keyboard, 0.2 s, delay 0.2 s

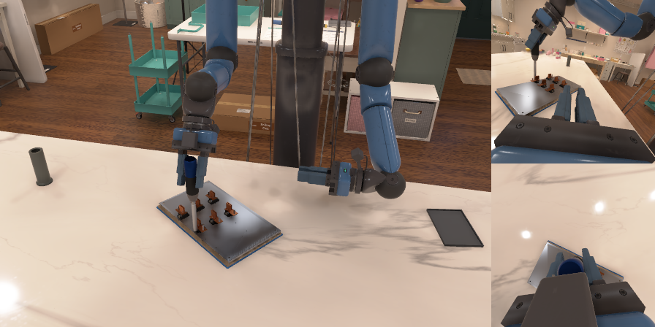R -130 572 860, -11 85 -51, -97 2 24, 35. L 151 626 978, -97 0 23, 23 -1 97, 14. Camera 747, 0 52 85, 100 0 0

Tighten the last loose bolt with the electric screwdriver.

R> x35
